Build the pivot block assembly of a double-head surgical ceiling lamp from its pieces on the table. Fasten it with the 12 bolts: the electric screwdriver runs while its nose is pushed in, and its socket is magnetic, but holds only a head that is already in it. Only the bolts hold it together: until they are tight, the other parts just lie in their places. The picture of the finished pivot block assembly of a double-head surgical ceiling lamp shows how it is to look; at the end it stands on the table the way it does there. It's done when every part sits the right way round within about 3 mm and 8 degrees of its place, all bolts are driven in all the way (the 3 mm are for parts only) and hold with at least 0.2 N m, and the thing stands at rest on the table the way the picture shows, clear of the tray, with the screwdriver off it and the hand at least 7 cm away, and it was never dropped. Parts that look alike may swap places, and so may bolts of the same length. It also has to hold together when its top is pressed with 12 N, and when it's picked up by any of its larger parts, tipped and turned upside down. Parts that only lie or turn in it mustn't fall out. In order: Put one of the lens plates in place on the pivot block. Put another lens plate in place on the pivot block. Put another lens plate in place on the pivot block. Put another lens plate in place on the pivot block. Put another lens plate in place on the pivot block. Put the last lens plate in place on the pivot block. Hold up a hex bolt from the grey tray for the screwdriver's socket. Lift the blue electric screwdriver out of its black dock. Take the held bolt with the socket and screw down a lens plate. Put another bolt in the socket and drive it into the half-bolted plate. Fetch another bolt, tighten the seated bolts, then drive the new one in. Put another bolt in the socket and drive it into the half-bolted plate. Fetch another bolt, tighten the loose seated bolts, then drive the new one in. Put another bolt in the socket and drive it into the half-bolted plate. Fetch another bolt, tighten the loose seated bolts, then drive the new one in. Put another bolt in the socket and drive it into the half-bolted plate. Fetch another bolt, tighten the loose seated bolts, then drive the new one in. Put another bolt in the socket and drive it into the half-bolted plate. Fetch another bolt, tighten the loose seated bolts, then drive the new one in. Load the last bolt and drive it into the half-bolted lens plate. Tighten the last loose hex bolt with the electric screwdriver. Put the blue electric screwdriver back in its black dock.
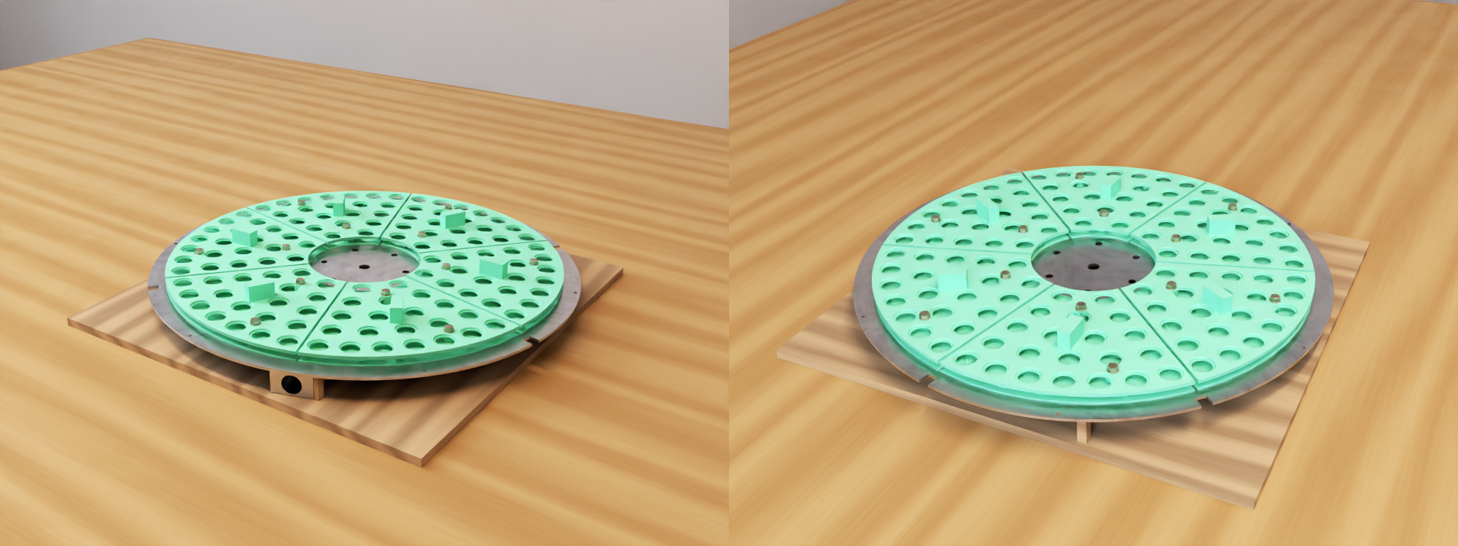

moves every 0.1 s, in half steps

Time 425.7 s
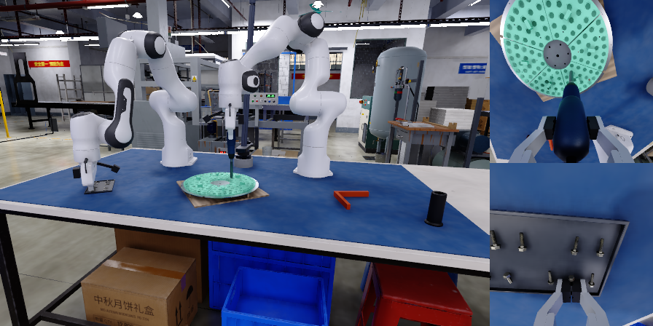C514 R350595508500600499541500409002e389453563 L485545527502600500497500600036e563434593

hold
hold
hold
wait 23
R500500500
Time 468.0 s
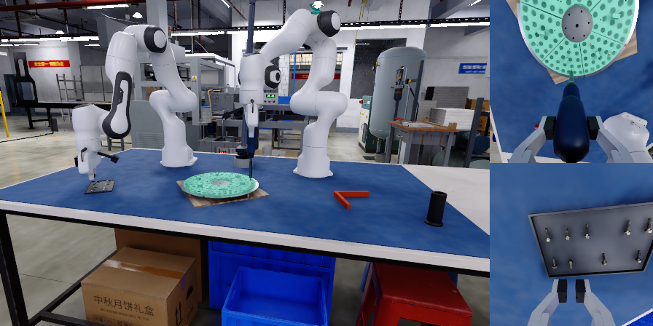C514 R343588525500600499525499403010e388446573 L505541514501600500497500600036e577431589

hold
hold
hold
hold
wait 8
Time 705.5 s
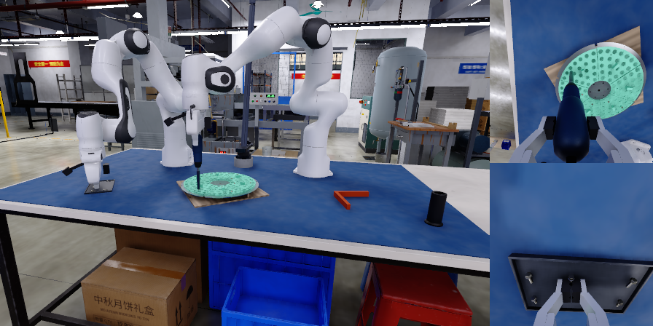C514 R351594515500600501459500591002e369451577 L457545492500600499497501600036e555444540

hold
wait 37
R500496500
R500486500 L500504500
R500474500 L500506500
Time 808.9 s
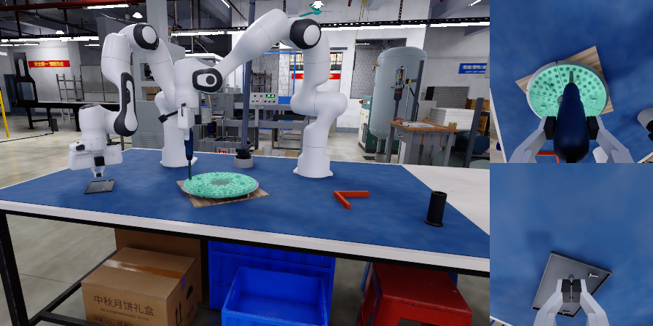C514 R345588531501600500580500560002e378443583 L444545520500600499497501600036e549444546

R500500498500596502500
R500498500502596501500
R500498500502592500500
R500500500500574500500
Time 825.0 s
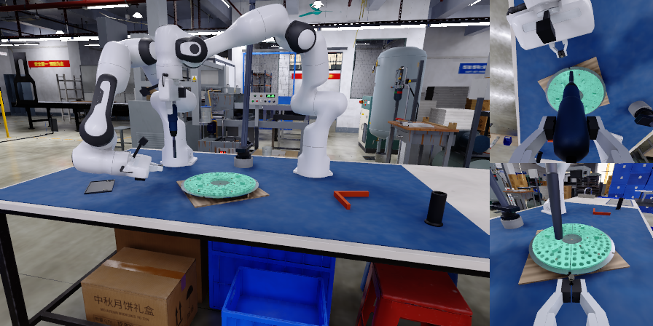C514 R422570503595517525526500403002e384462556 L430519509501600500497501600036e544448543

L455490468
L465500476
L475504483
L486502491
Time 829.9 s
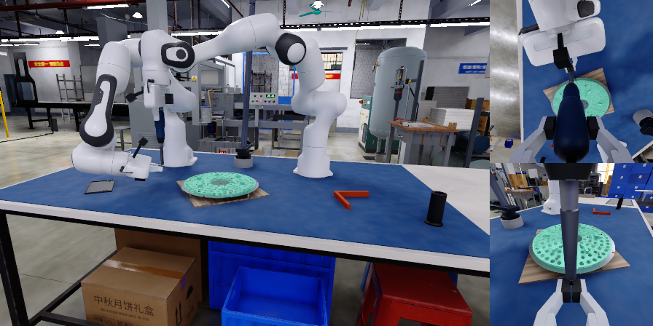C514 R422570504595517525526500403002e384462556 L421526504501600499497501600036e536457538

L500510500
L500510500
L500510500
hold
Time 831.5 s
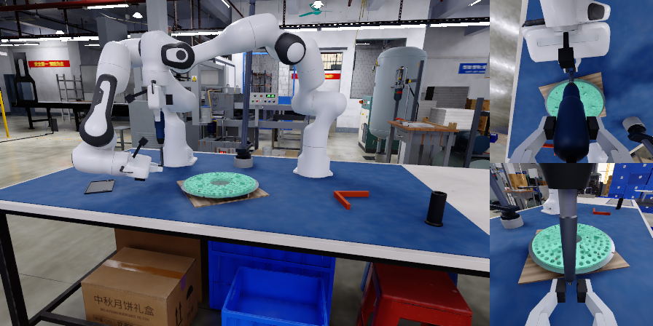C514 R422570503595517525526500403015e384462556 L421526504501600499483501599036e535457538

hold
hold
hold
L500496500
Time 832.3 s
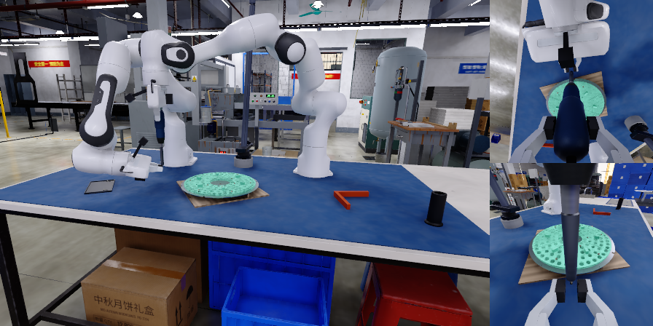C514 R422570503595517525526500403014e384462556 L421526503501600499485501599036e535457538

L500480500500508500500
L500480500500508500500
L500482500500508500500
L500484500500510500500
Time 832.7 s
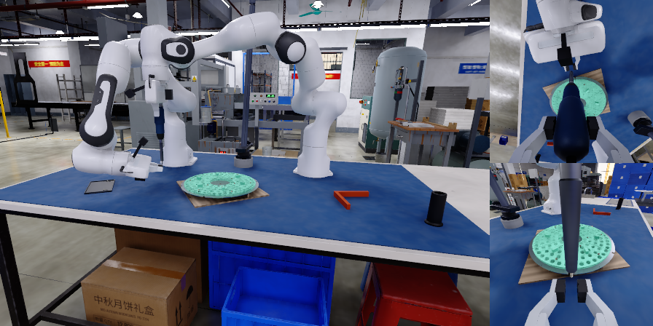C514 R422570503595517525526500403014e384462556 L421522503501600499492501600036e536456539

L500488500500510500500
L498490500500508500500
hold
L500498500
hold
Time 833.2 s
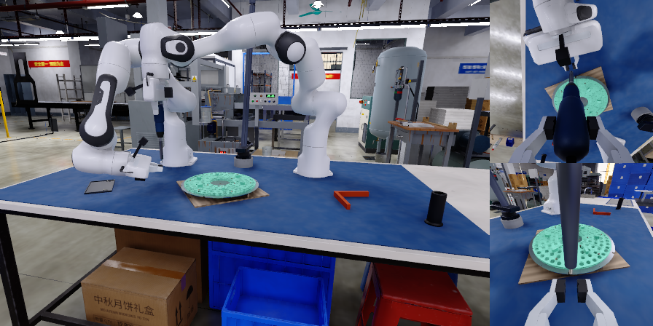C514 R422570503595517525526500403014e384462556 L421520504501600499497501600036e536456539

hold
hold
hold
hold
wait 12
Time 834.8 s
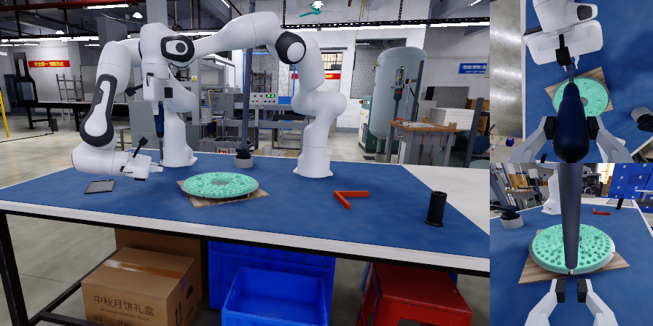C514 R422570503595517525526500403014e384462556 L421520503501600499497501600036e536456539

hold
hold
hold
hold
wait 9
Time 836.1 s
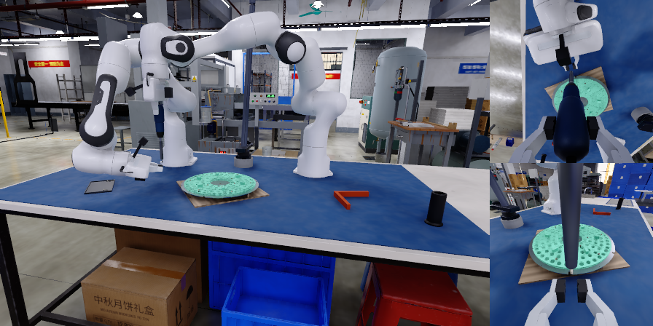C514 R422570503595517525526500403014e384462556 L421520503501600499497501600036e536456539

hold
hold
hold
hold
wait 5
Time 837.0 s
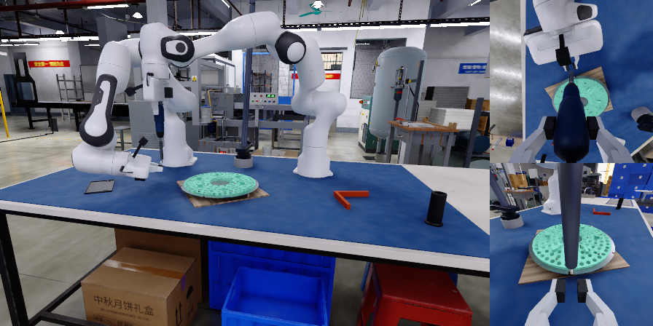C514 R422570503595517525526500403014e384462556 L421520503501600499497501600036e536456539

hold
hold
hold
hold
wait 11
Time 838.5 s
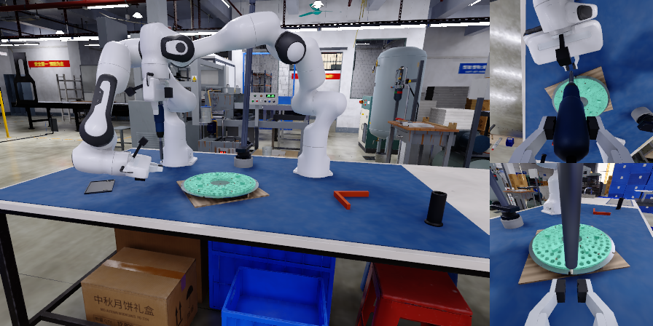C514 R422570503595517525526500403014e384462556 L421520503501600499497501600036e536456539

hold
hold
hold
hold
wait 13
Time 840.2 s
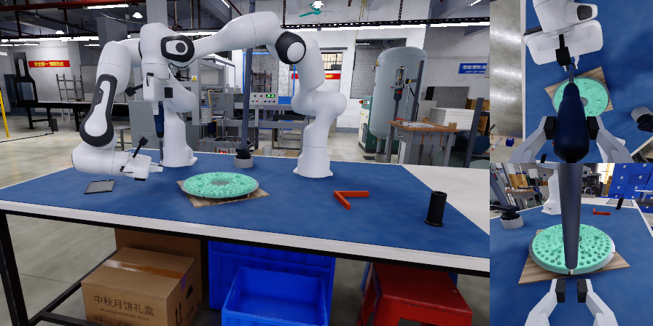C514 R422570503595517525526500403014e384462556 L421520503501600499497501600036e536456539

hold
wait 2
R500500500500500500494
R491500498500500502500 L512498505
R478502493499500506500 L526498514
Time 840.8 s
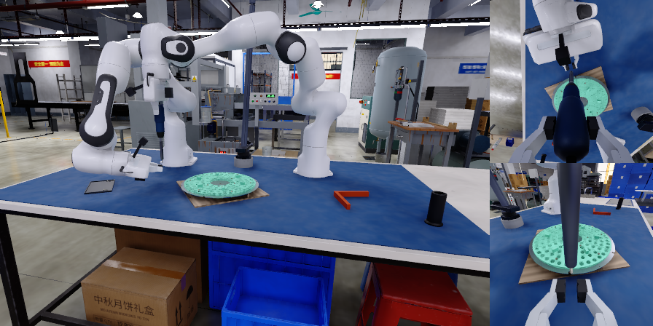C514 R422570503595517525526500403013e384462556 L421520504501600499497501600036e537455539

R457506492495498514500 L549500525
R440508492493496520500 L570508534
R439508503492490525500 L581522538
R445510520490482527500 L584536539
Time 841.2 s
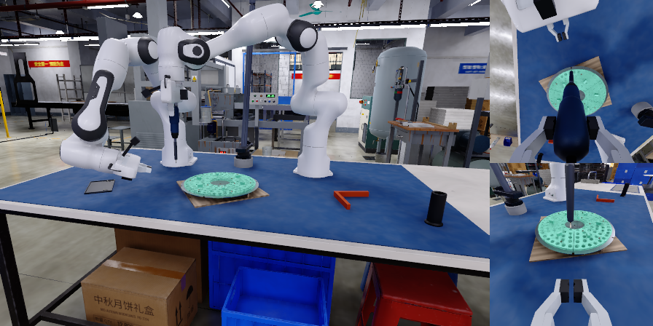C514 R410572503591531528529500404005e383461558 L435523510500600499497501600036e548444545

R452510530488478528500 L583544537502500500500
R452510532488478528500 L581542538
R454510530488478528500 L572536532500500500500
R454510530486478528500 L558530527
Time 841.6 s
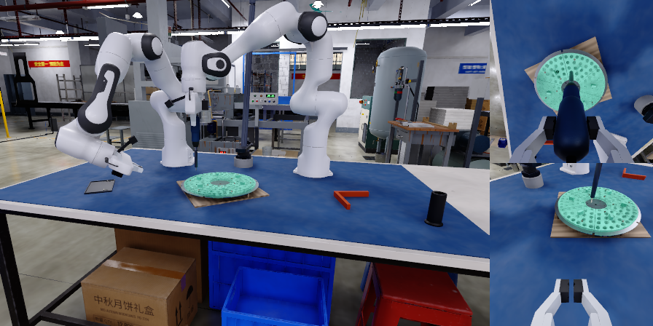C514 R399574509577551538544500410005e386455561 L453532518499600499497501600036e558436557

R452508530484476529500 L540530521
R450508533484476527500 L526532514
R452508530483478525500 L516528508
R452510530483478525500 L510518506
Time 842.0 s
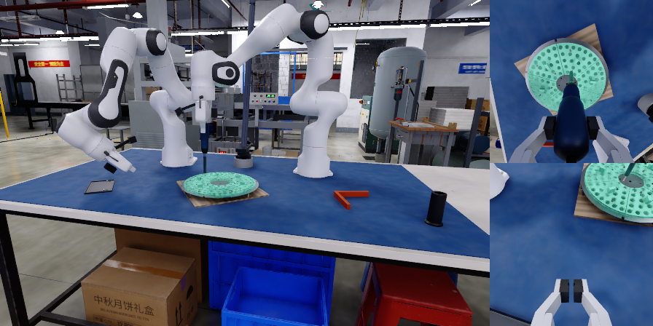C514 R389576516559569542558499419005e389450567 L459539521500600499497501600036e560435560

R452510530481478525500 L505508503
R452510532479476524500
R452508530479476524500 L500500500
R452508530479478522500
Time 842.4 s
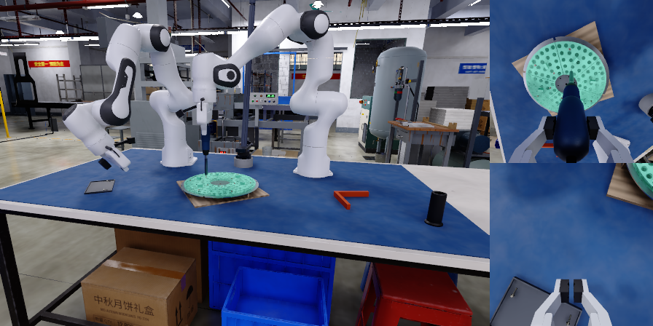C514 R379577522542582540569499428005e392444573 L460540522500600499497501600036e560435560

R451508528479478522500
R449510529476478520500
R451510528476478518500
R454508530476478518500
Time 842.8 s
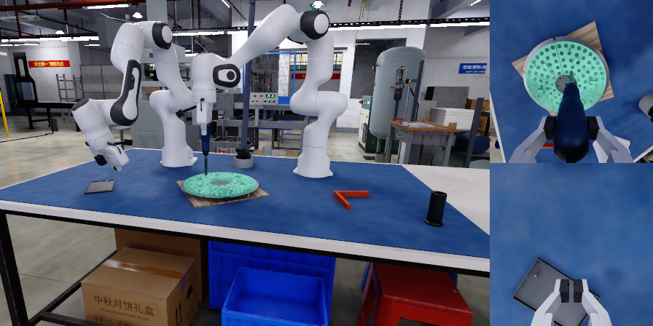C514 R367579528521593529581499442005e393440580 L460540522500600499497501600036e560435560

R457512527475478516500
R461516524473478515500
R467522518475480514500
R475528514476482512500
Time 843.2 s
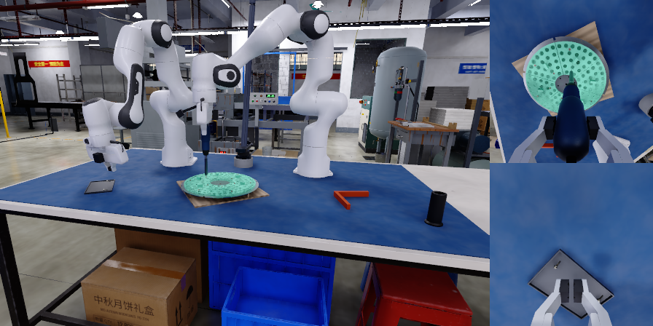C514 R359582533507599513590499456005e392439584 L460540522500600499497501600036e560435560

R484528512480484509500
R490524509483488508500
R493516504489492507500
R495512505493494504500
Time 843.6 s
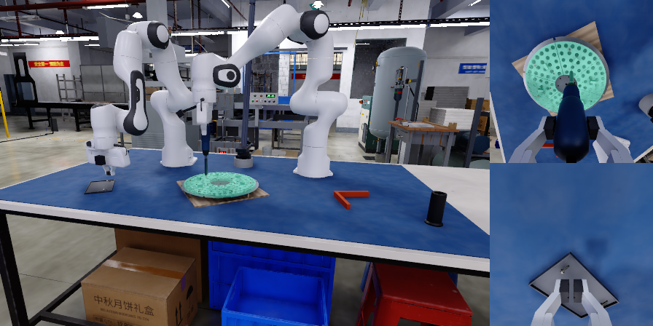C514 R356587535501600501594500465005e389441581 L460540522500600499497501600036e560435560

R497504503496484501500
R499502502500470500500
R500500500500448500500
R500500500500426500500
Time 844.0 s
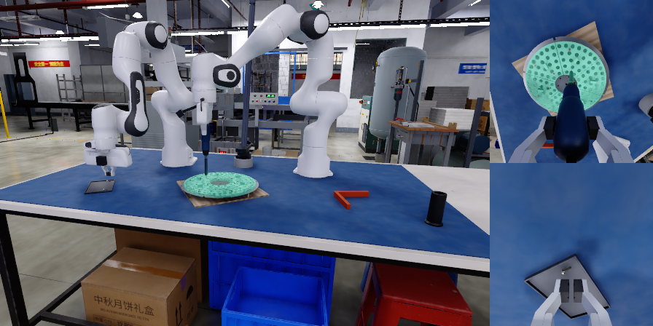C514 R356588535500600500599500488005e387441581 L460540522500600499497501600036e560435560

R500500500500416500500
R500500500500414500500
R500500500500414500500
R500500500500414498500
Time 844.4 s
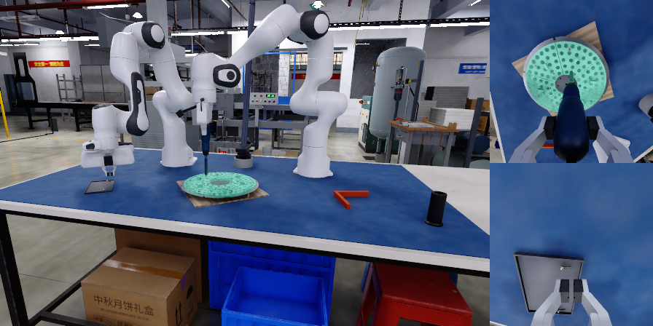C514 R356588535500600500586500551005e384441583 L460540522500600499497501600036e560435560

R500500500500416498500
R500500500500416498500
R500500500500414500500
R500500500498416500500
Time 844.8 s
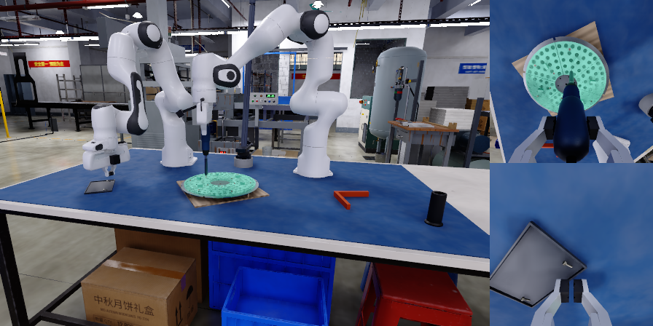C514 R356588535500600501536499593005e380441586 L460540522500600499497501600036e560435560

R500500500500416498500
R500502502500416498500
R500500500500432500500
R500500500500452500500
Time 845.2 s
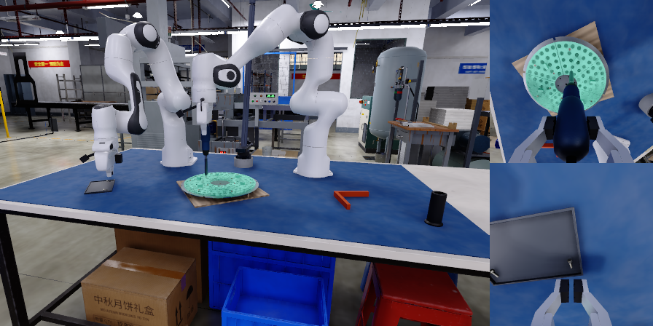C514 R356588535500600501477499597005e377442588 L460540522500600499497501600036e560435560

R500500498500474500500
R500500500
hold
hold
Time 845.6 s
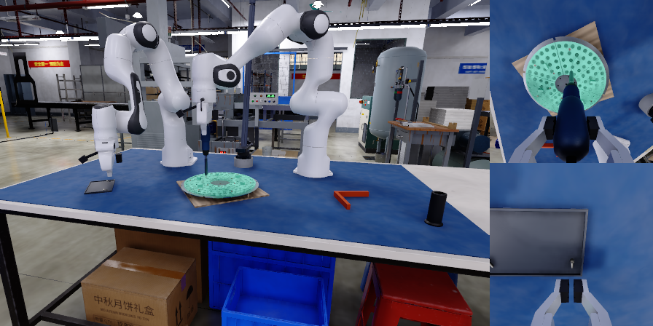C514 R356588535500600501465499594005e376442588 L460540522500600499497501600036e560435560

hold
hold
hold
hold
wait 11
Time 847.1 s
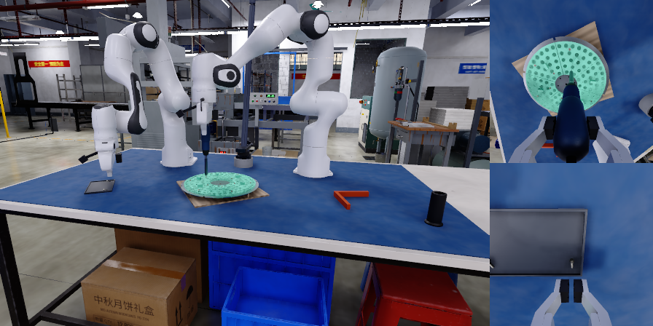C514 R356588535500600501466499594005e376442588 L460540522500600499497501600036e560435560

hold
hold
hold
hold
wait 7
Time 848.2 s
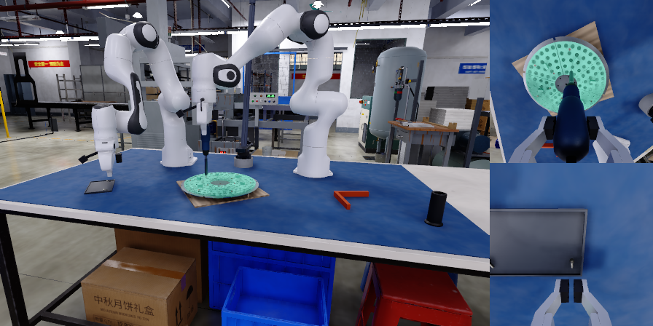C514 R356588535500600501466499594005e376442588 L460540522500600499497501600036e560435560

hold
hold
hold
hold
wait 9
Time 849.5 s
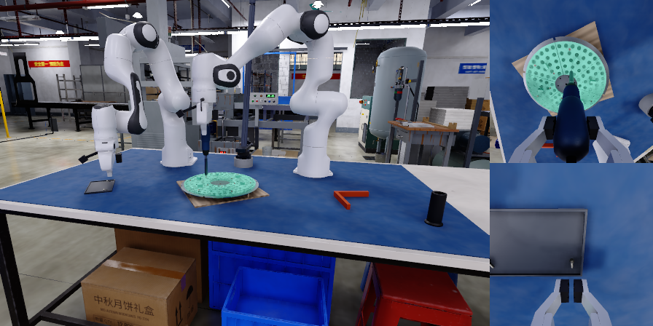C514 R356588535500600501466499594005e376442588 L460540522500600499497501600036e560435560

hold
hold
hold
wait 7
R500510500 L500502500
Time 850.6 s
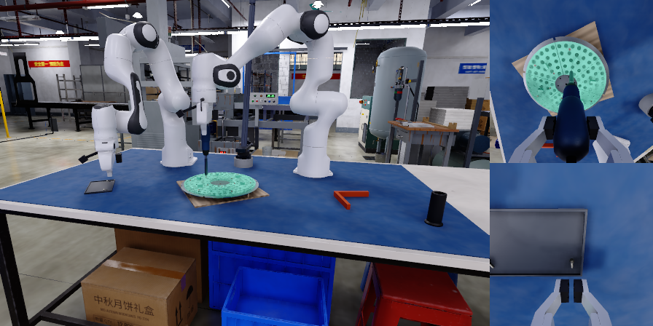C514 R356588535500600501466499594005e376442588 L460540522500600499497501600036e560435560

R498520500 L500506502
R500524500 L500508502
R500520500500502500500 L498506500
R500516500 L498504500
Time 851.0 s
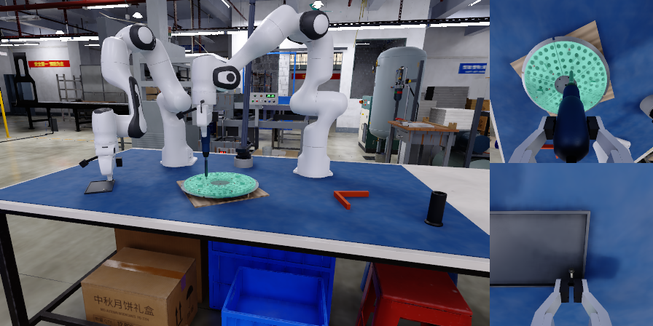C514 R356593535500600501467499594005e374444585 L460542522500600499497501600036e559436559

R498510500 L500504500
R500506500
R500506500 L500502500
L500502500
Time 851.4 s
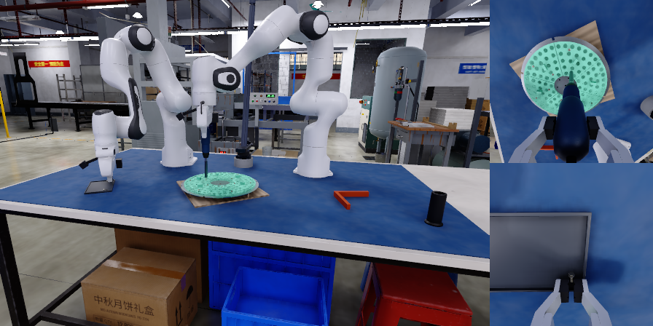C514 R356594535500600501467499594005e373446583 L460543522500600499497501600036e559436559

L500502500
L500500500
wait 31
R500498500 L500500500
R500494500 L500502498
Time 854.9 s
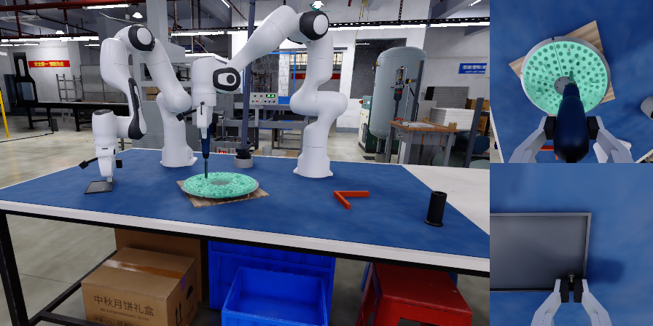C514 R356593535500600501467499594005e373445583 L460544522500600499497501600036e559436558

R502494500
R502498500 L500502500
R500502500 L500502500
R500506500 L500504500
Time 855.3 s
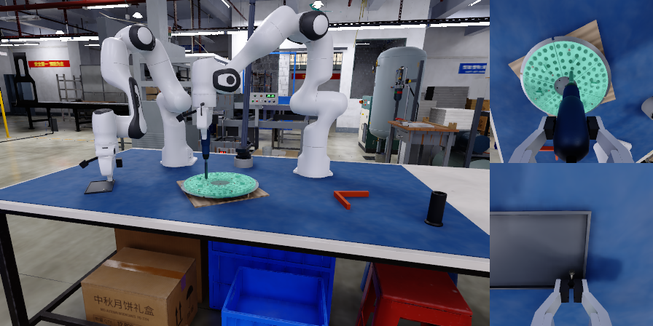C514 R356593535500600501467499594005e373445584 L460544522500600499497501600036e558436558

R500506500 L500502500
R500506500 L500502500
hold
hold
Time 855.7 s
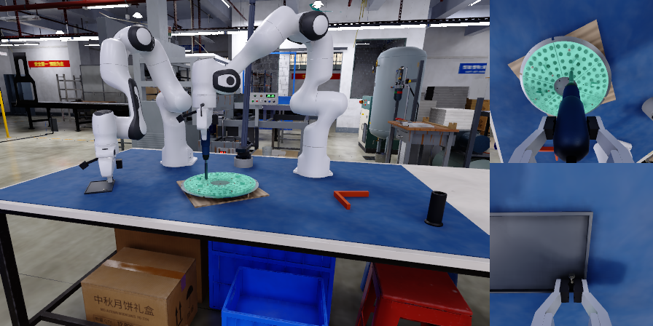C514 R356594535500600501467499594005e373446583 L460545522500600499497501600036e558436557

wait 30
L500502500
L500504500
L500506500
R498500500 L500506500
R498502499 L500506502
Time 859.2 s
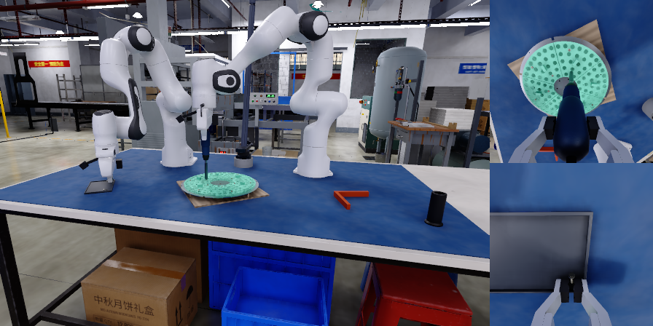C514 R356594535500600501467499594005e373446583 L460545522500600499497501600036e558436557

R496502499 L500508502
hold
L502506500
L502506500
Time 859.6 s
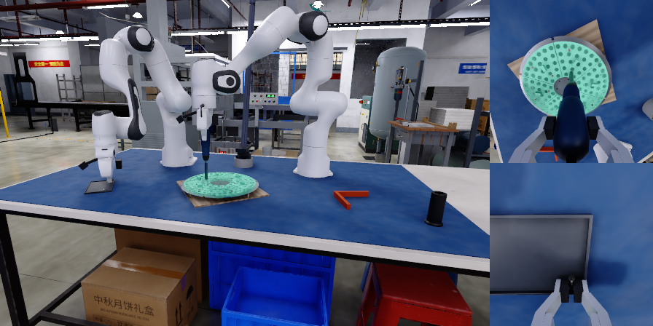C514 R355594535500600501467499594005e372446583 L460546522500600499497501600036e558436557

hold
hold
R498500500500500500495
hold
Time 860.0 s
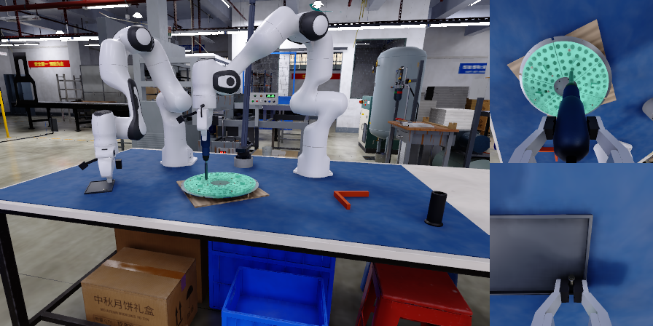C514 R355594535500600501467499594002e372446583 L460546522500600499497501600036e558436557

hold
hold
hold
hold
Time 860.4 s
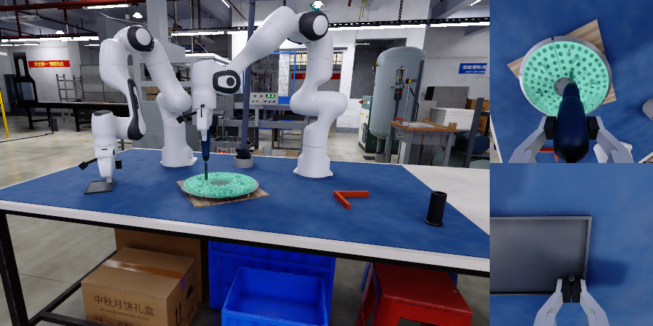C514 R355594535500600501467499594002e372446583 L460546522500600499497501600036e558436557

L500506500
hold
hold
hold
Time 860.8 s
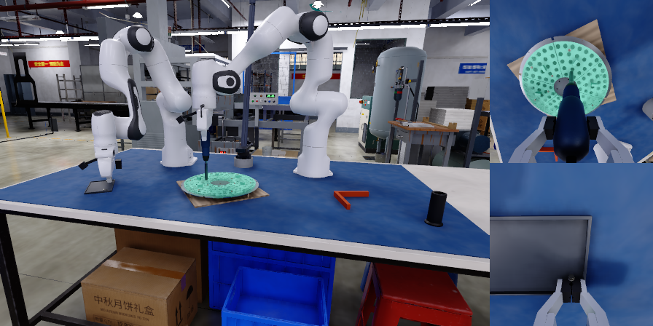C514 R355594535500600501467499594002e372446583 L460546522500600499497501600036e558437557

L502506501
hold
hold
L500506500
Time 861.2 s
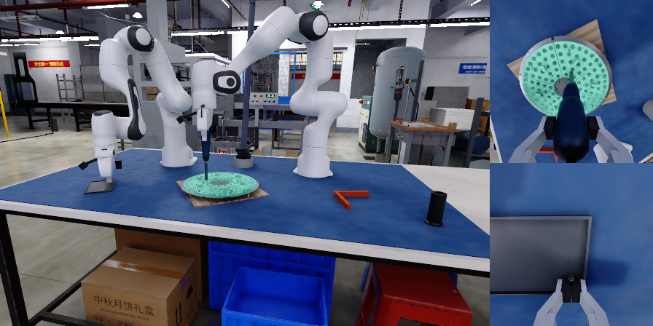C514 R355594535500600501467499594002e372446583 L460546522499600499497501600036e558436557

hold
hold
hold
hold
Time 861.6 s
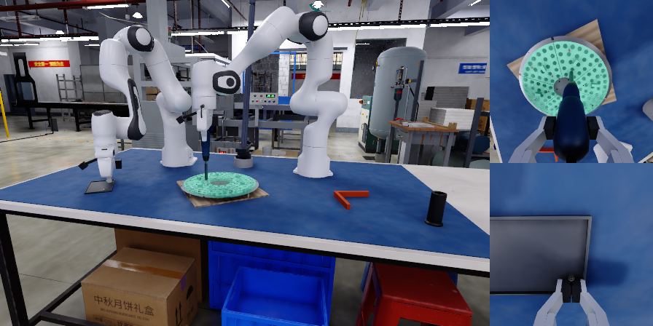C514 R355594535500600501467499594002e372446583 L460546522500600499497501600036e558437556

hold
L502506500
hold
hold
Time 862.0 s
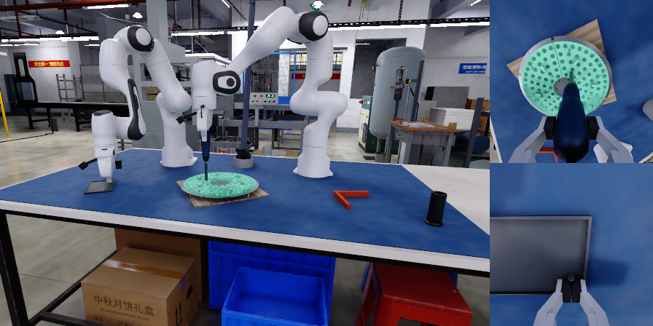C514 R355594535500600501467499594002e372446583 L460546522500600499497501600036e558437556

L500506502
hold
hold
L502506500
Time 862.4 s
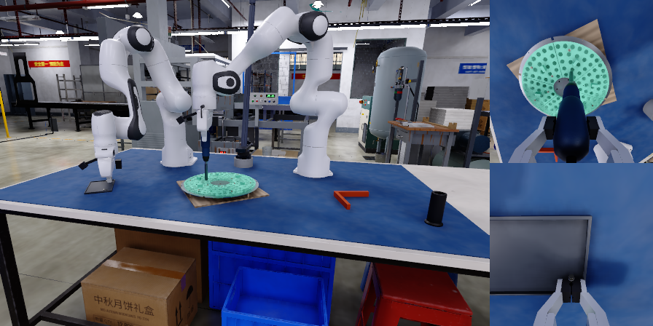C514 R355594535500600501467499594002e372446583 L460547522500600499497501600036e558437556

hold
hold
hold
hold
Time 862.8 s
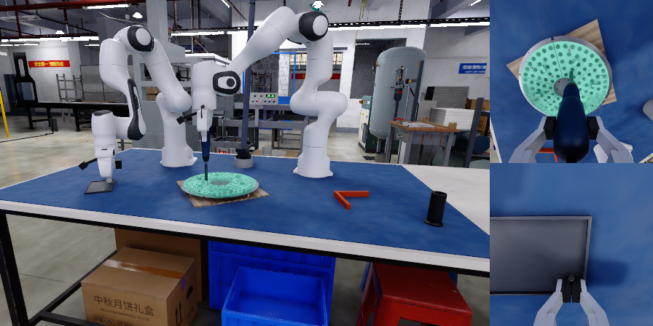C514 R355594535500600501467499594002e372446583 L460547522500600499497501600036e558437556

L500508500
hold
hold
hold
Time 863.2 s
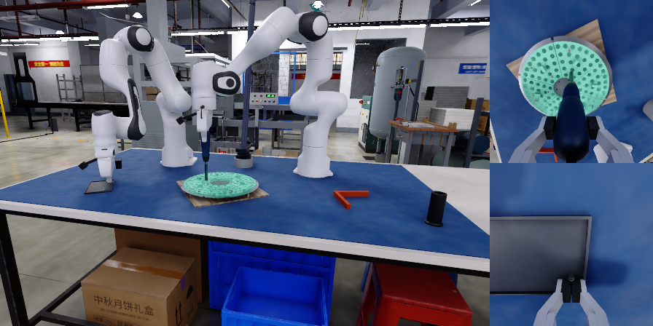C514 R355594535500600501467499594002e372446583 L460547522500600499497501600036e558437556

L502506501
hold
hold
hold
